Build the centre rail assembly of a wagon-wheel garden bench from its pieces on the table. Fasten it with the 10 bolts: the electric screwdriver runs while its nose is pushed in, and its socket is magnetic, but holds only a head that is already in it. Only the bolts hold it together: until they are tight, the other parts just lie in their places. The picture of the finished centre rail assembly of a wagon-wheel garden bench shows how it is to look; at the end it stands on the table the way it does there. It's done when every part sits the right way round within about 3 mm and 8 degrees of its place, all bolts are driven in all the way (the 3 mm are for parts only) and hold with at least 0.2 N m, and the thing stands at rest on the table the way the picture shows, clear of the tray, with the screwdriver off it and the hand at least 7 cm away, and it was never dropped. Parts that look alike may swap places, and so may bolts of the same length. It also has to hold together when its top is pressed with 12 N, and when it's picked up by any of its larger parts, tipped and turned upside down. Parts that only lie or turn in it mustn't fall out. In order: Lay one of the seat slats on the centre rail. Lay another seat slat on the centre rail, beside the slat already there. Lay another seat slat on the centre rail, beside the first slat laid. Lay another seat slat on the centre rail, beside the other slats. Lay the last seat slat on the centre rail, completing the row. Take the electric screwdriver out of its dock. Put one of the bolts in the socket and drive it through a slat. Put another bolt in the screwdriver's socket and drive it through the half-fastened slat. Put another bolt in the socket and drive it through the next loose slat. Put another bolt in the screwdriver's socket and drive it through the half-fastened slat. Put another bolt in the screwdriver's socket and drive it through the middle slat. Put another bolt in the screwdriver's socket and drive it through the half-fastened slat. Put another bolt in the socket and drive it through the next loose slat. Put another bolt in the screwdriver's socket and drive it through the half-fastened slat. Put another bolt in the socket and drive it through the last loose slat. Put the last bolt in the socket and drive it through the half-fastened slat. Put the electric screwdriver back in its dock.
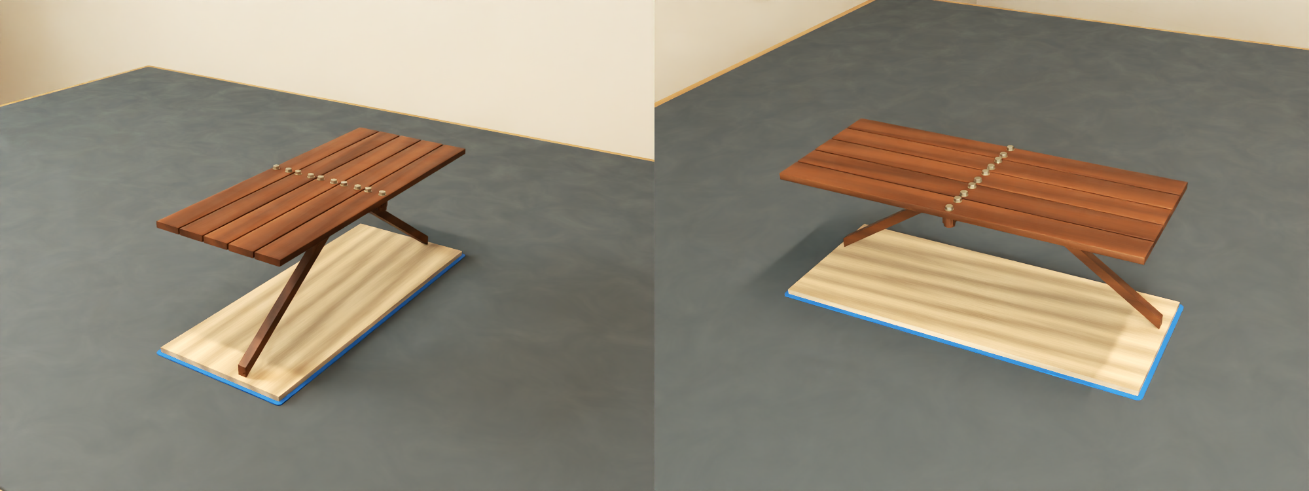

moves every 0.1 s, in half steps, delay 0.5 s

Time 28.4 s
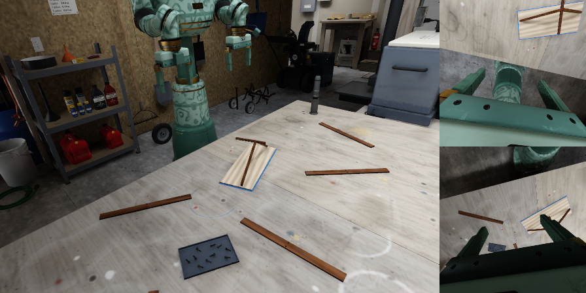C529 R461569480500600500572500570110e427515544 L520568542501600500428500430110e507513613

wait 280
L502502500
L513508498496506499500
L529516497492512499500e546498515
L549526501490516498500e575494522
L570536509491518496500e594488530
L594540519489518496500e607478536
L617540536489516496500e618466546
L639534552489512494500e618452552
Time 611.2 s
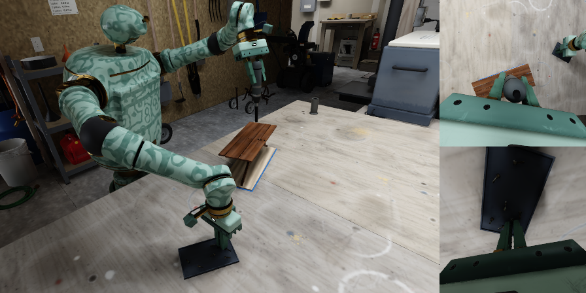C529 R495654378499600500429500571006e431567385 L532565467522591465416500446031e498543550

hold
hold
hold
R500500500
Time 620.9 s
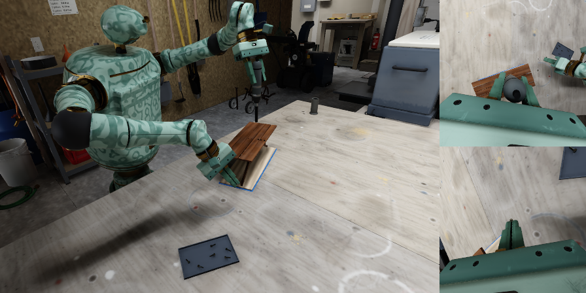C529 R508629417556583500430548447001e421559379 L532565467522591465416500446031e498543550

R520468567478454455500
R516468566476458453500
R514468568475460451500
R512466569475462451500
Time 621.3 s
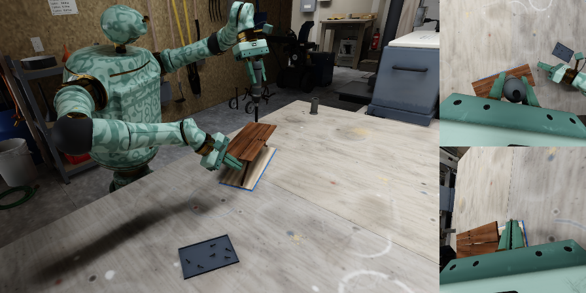C529 R512623431573566514470550419001e420563379 L532565467522591465416500446031e498543550

R514466568476464451500
R521472563479470458500
R531478554484478467500
R536486547490486478500
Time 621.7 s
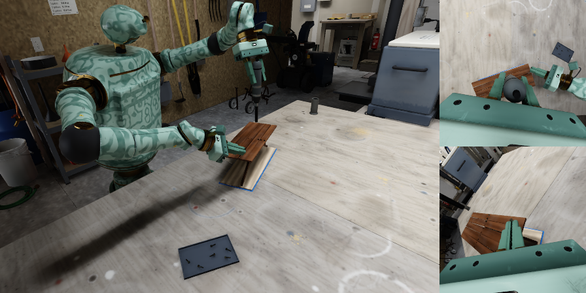C529 R517617445584545531514537408001e422569380 L532565467522591465416500446031e498543550

R537492539496492487500
R535496529
R529500520
R517500509498502500500
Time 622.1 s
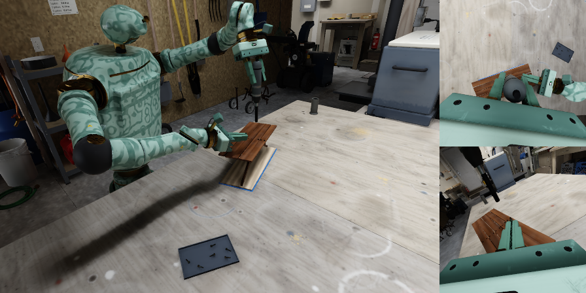C529 R520610460585523547546510412001e425579383 L532565467522591465416500446031e498543550

hold
R498498500500500500500
hold
hold
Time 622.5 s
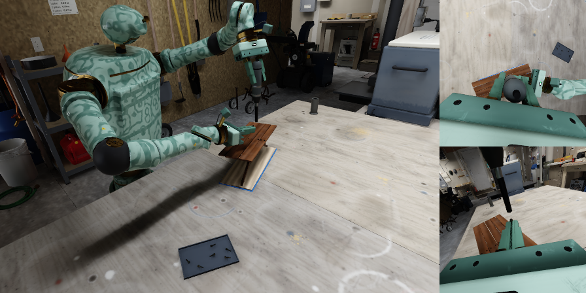C529 R529608468584516553553500415001e433583389 L532565467522591465416500446031e498543550

hold
hold
hold
hold
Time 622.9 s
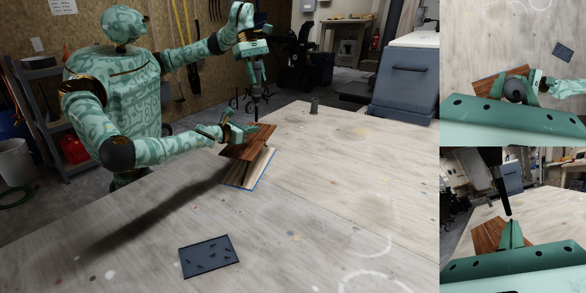C529 R531608469584516552553499415001e435583391 L532565467522591465416500446031e498543550

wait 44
L498500502
L498504500
L498508500
L498508500
L498506502
L498502502
L498500502
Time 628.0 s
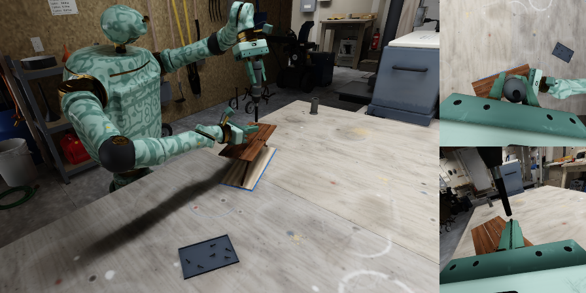C529 R531608469584516552553500415001e435583391 L532565467522591465416500446031e498543550

L498500500
hold
L500500498
hold
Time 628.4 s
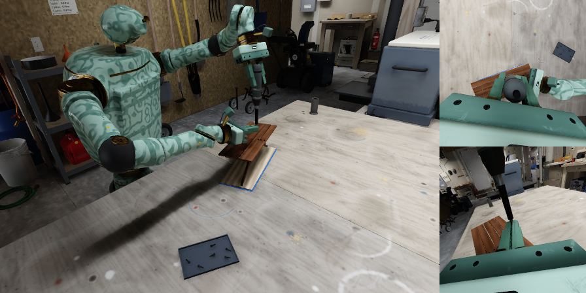C529 R531608469584516552553500415001e435583391 L532567467522591465416500446031e499544550

L497498506
L495498505
L494498499
L497500495
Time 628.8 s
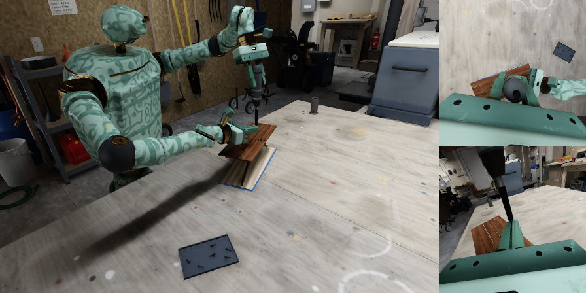C529 R531608469584516552553500415001e435583391 L532568467522591465416500446031e499544550

L502500498
L503498505
L495498505
hold
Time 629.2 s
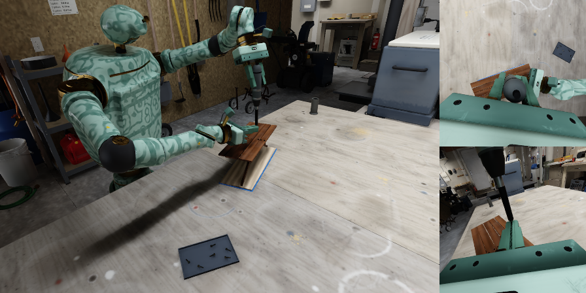C529 R531608470584516552553500415001e435583391 L532568468523591464416500446031e499545551

L497498495
L501498494
L500500500
L497498504
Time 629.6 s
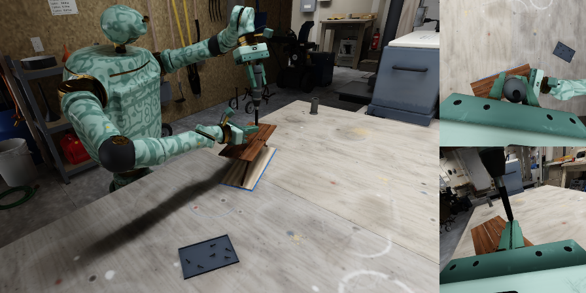C529 R531608469584516552553500415001e435583391 L532568467522591465416499446031e499544550

hold
hold
hold
hold
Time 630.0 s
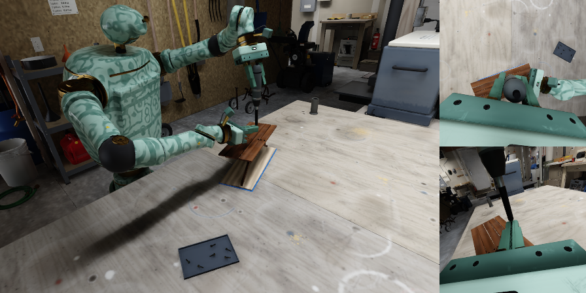C529 R531608469584516552553500415001e435583391 L532568467522591465416500446031e499544550

hold
hold
hold
hold
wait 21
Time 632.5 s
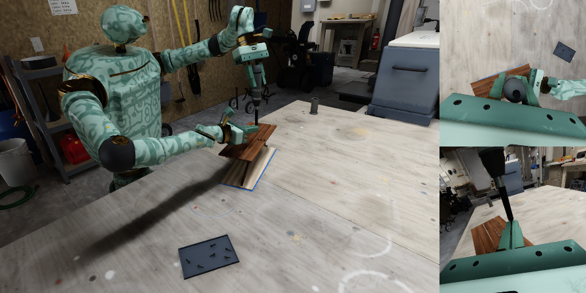C529 R531608469584516552553500415001e435583391 L532568467522591465416500446031e499544550

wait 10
L498502502
L498504502
L498504502
L498504500
L498506500
hold
hold
L498506502
hold
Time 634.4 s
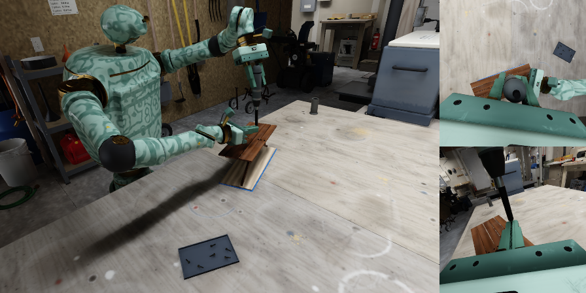C529 R531609469584517552553500415001e435583391 L532568467523591465416500446031e499545551

hold
hold
L498504500
hold
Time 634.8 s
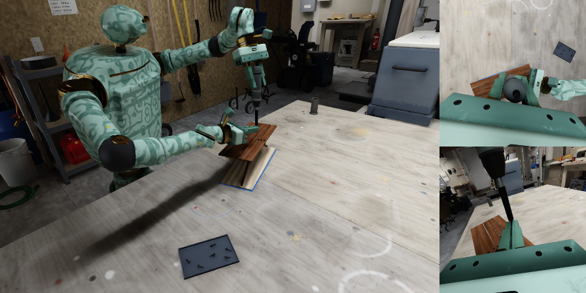C529 R531609469584517552553500415001e435583391 L532569467523591465416500446031e499545551

hold
hold
hold
hold
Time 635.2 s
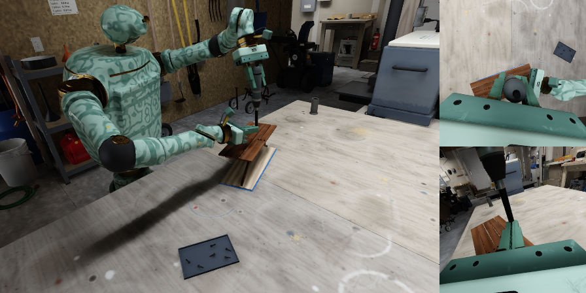C529 R531608469584517552553500415001e435583391 L532569467523591465416500446031e499545551

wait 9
L498500502
R498496502500500498515 L498498502
R498496502500500498510 L498498500
L498496500
hold
L498492502
L498486502
L498480500
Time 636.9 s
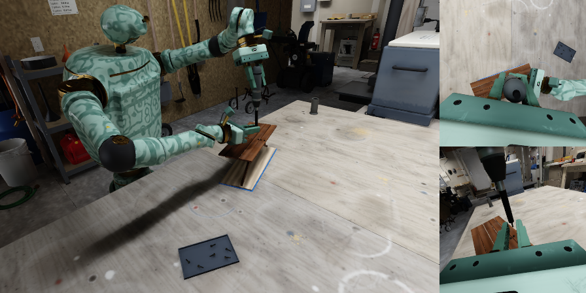C529 R531608470584516552553499415016e435583391 L532569467522591465416500446031e499545551

L498474500
L496470501
L495478503
L498490502
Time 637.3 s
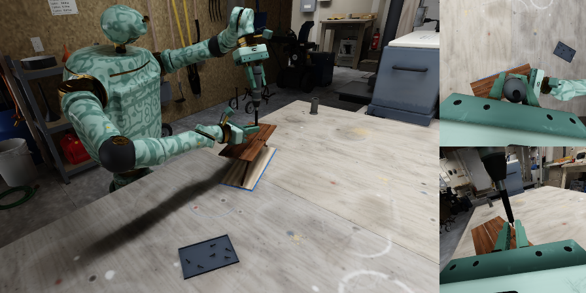C529 R531608470584516552553499415011e435583391 L532569467522591465416500446031e499545550

hold
hold
hold
hold
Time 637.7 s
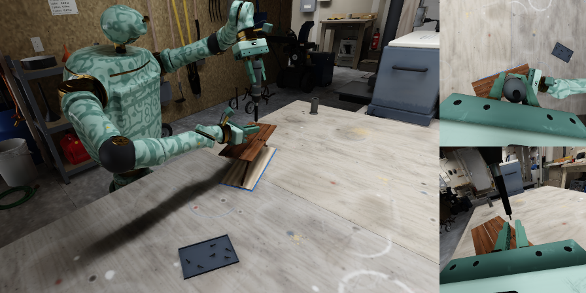C529 R531608469584516552553499415011e435583391 L532564467522591465416500446031e498542549

L498496502
hold
hold
hold
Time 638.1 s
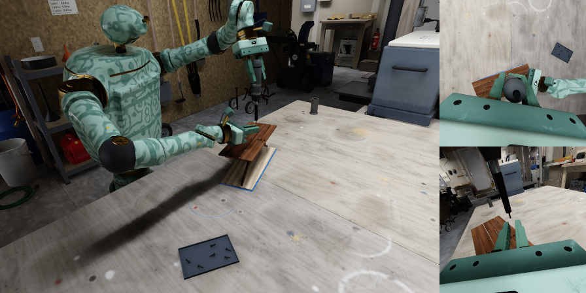C529 R531608470584516552553499415011e435583391 L532563467522591465416500446031e498542549

hold
hold
hold
hold
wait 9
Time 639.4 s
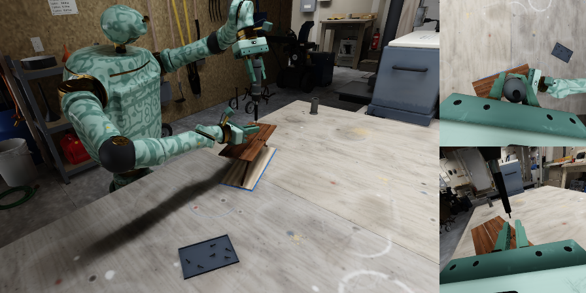C529 R531608470584516552553499415011e435583391 L532563467522591465416500446031e498542549

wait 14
R498498500500500500503
R489498494497500506500 L497502506
R476500485492500513496 L498510512
R463504479483500525500 L498522524
R458514474475500538488 L498534532
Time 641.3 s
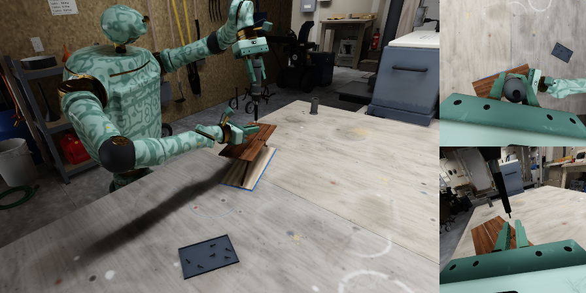C529 R531608470584516552553499415011e435583391 L532563467522591465416500446031e498542549

R476520477474500542500 L498540534
R498526489477500538500 L499538528
R511530496480500529500 L500534520
R512532500487502518500 L497532514
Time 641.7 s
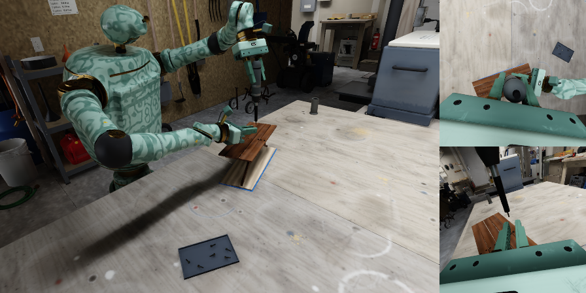C529 R527609467582523551553499415009e434578389 L532565469522591465416500446031e499542551

R509532504 L496528509
R505528505497500504500 L495524505502500500500
R501518506 L498514502
hold
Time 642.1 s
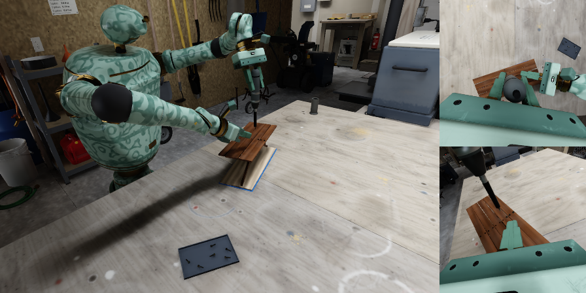C529 R524613464572553545553500415000e439551393 L532574475523591465416500446031e501548559

hold
hold
hold
hold
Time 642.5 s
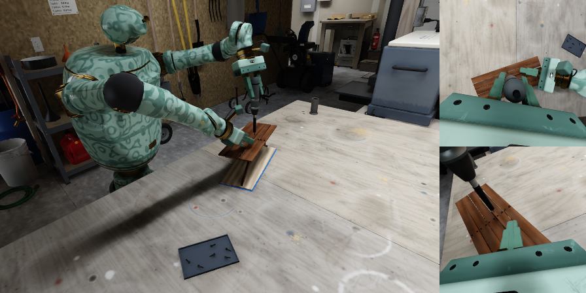C529 R526620465569559543553499415000e444547400 L531580477522591465416500446031e502552562

hold
hold
hold
hold
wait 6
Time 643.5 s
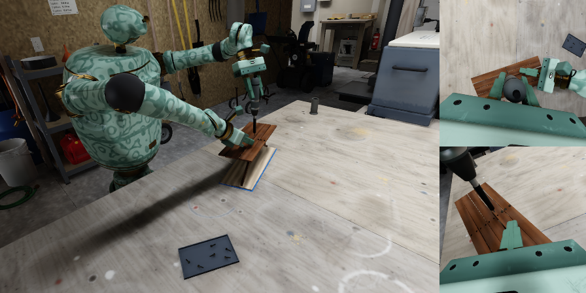C529 R526620465569559543553499415000e445547400 L531581477522591466416500446031e502553562

hold
hold
hold
hold
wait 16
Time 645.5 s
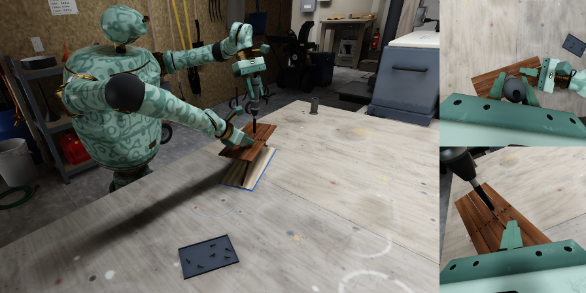C529 R526620465569559543553499415000e445547400 L531581477522591466416500446031e502553562

hold
hold
hold
hold
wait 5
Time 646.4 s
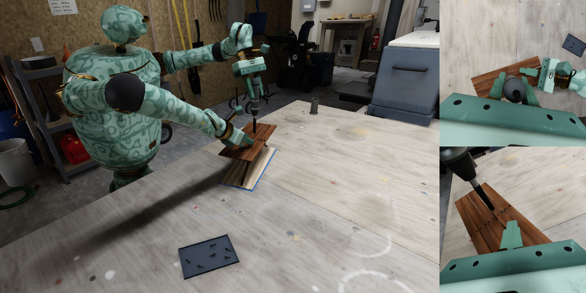C529 R526620465569559543553499415000e445547400 L531581477522591466416500446031e502553562

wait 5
L498500500
L498506498
L496510497
L496512497
L498510500
L500506502
L500502500
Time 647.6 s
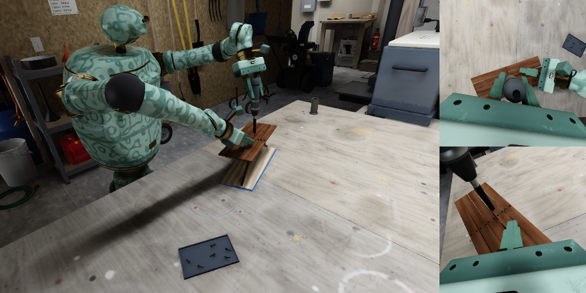C529 R526620465569559543553499415000e445547400 L531581476522591465416500446031e502553562

L500500498
L498500500
L497500506
L495500505
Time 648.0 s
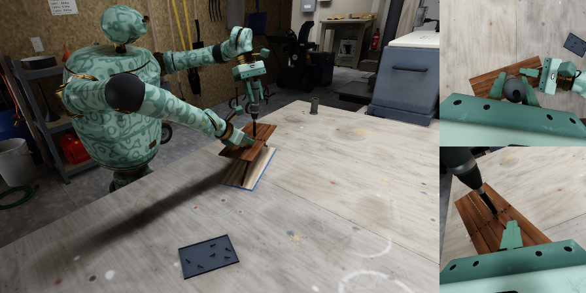C529 R526620465569559543553499415000e445547400 L531584476522591466416500446031e502554562

L494500499
L499500496
L502500500
hold
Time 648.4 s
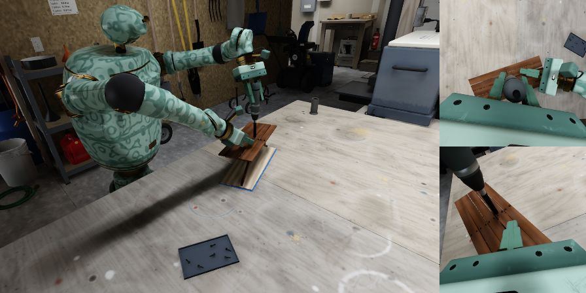C529 R526620465569559543553499415000e445547400 L532585476522591466416500446031e502555561

L495500503
hold
L498496498
hold
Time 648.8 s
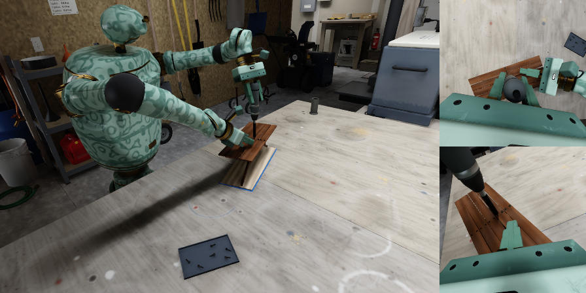C529 R526620465569559543553499415000e445547400 L531585476522591466416500446031e502555562

L500500500
L498500502
hold
L498498502
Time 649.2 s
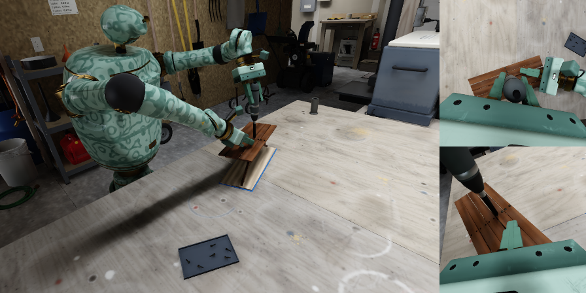C529 R526620465569559543553499415000e445547400 L531585476523591465416500446031e502555562

L498500502
hold
hold
hold
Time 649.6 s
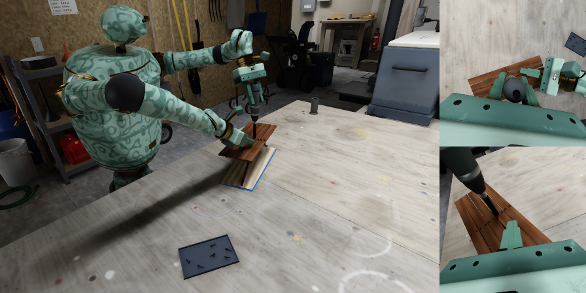C529 R526620465569559543553499415000e445547400 L531586476522591466416500446031e502556562

hold
hold
Le499492504
hold
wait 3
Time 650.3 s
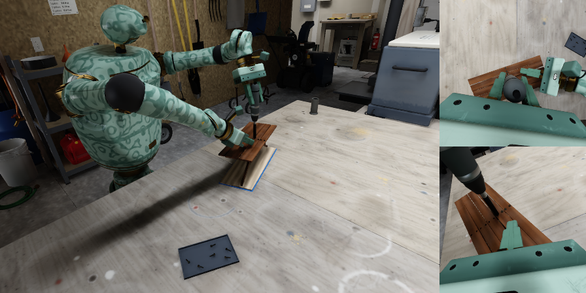C529 R526620465569559543553499415000e445547400 L531586476523591465416500446031e502556562

hold
hold
hold
hold
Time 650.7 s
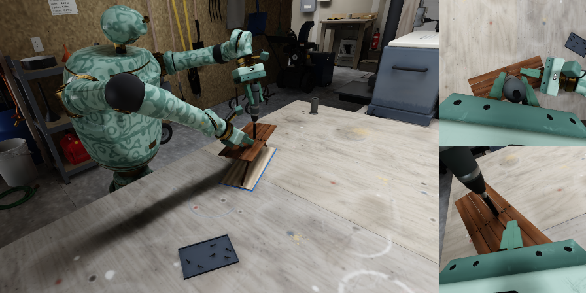C529 R526620465569559543553499415000e445547400 L531586476523591465416500446031e502555563

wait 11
L498500500
L498504500
hold
L498506502
hold
L500506500
L500506500
hold
L498508500
hold
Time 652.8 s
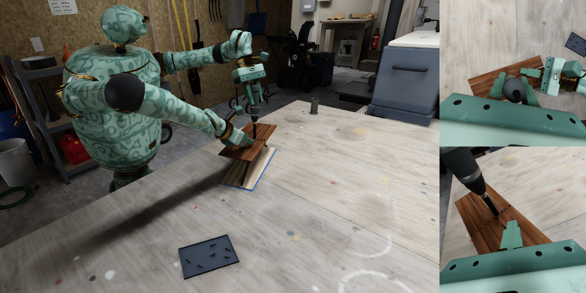C529 R526620465569559543553499415000e445547400 L531587476523591465416501446031e502555563

hold
hold
hold
L500508500
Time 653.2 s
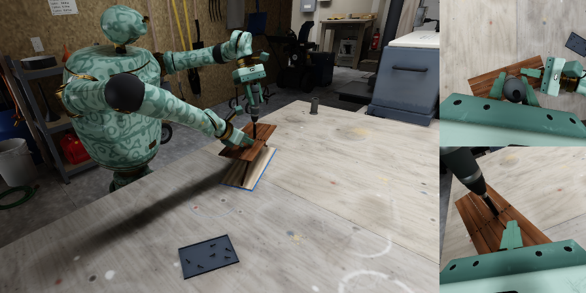C529 R526620465569559543553499415000e445547400 L531587476523591465416501446031e502555563

hold
hold
hold
hold
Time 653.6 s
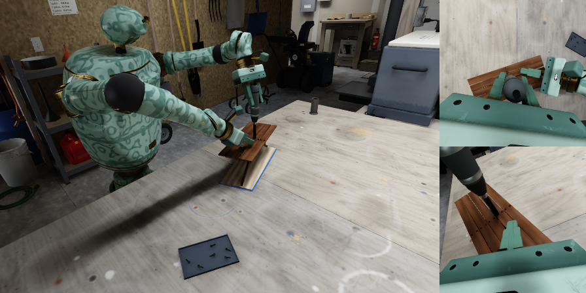C529 R526620465569559543553499415000e445547400 L531587476523591465416501446031e502555563

L498508500
hold
hold
hold
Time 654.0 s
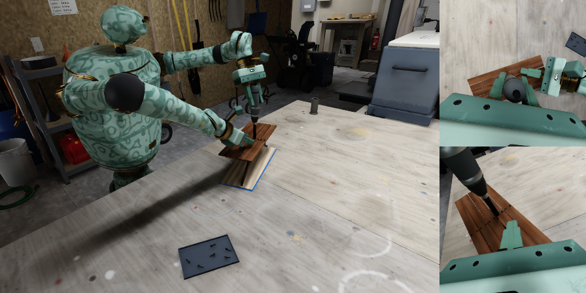C529 R526620465569559543553499415000e445547400 L531587476523591465416501446031e502556563

L500508500
hold
hold
hold
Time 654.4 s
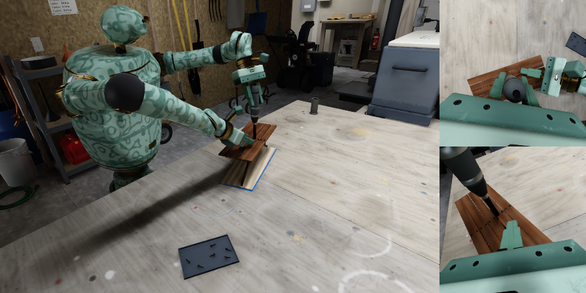C529 R526620465569559543553499415000e445547400 L531587476523591466416501446031e502556563

L498508500
hold
hold
L500508500
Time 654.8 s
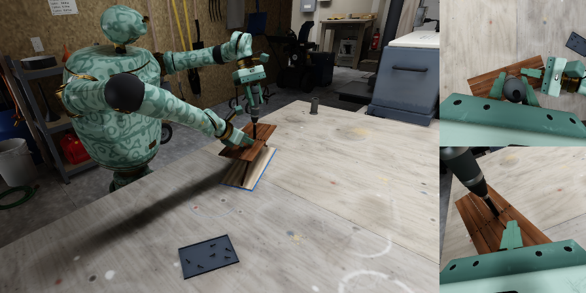C529 R526620465569559543553499415000e445547400 L531588476523591465416501446031e502556563

hold
hold
L498508500
hold
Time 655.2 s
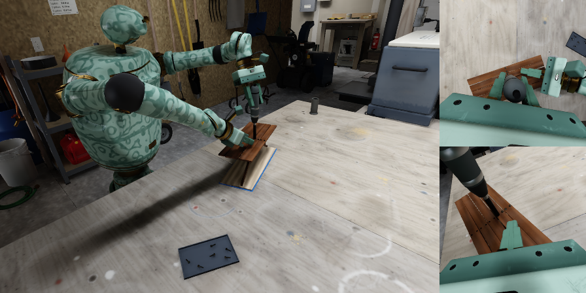C529 R526620465569559543553499415000e445547400 L531588476523591466416501446031e502556563

hold
L500508500
hold
hold
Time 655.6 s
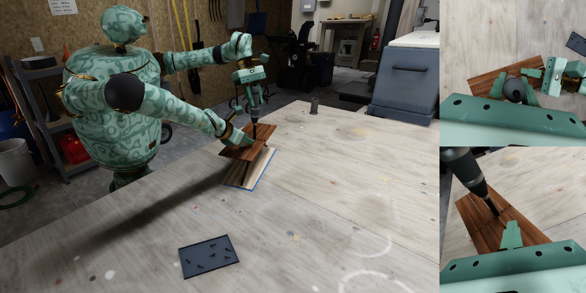C529 R526620465569559543553499415000e445547400 L531588476523591465416501446031e502556563

L498508500
L498508500
hold
hold
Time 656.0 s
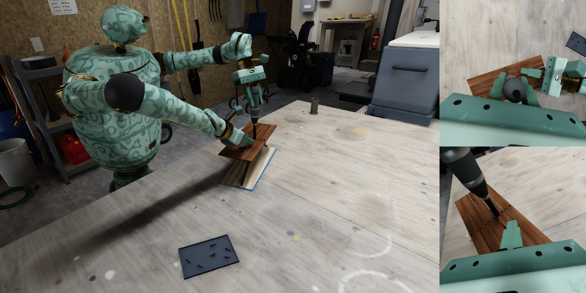C529 R526620465569559543553499415000e445547400 L531588476523591465416501446031e502556563

hold
hold
L500510500
hold
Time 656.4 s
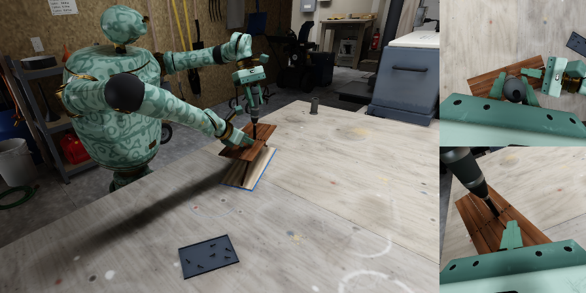C529 R526620465569559543553499415000e445547400 L531588476523591465416501446031e502556563

L500508500
hold
hold
hold
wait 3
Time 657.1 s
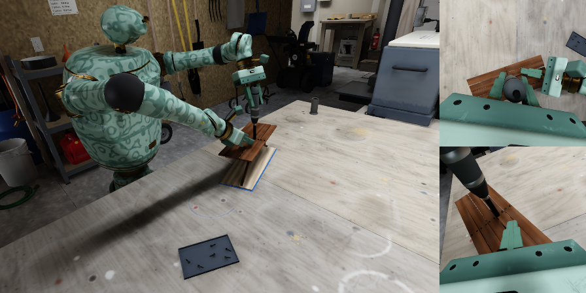C529 R526620465569559543553499415000e445547400 L531588476523591465416501446031e502556563

hold
hold
Le499498504
hold
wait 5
